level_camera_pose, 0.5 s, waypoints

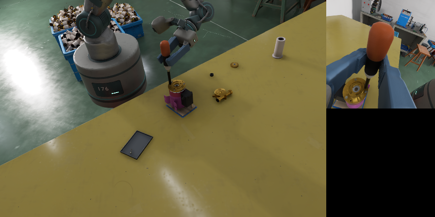R -76 548 807, -67 33 -66, -70 0 71, 28. Base. Camera 781, -9 71 70, 99 13 0
R481637452433533434430500571028 B500500500

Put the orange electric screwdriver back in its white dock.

R481638452433533434430500571000
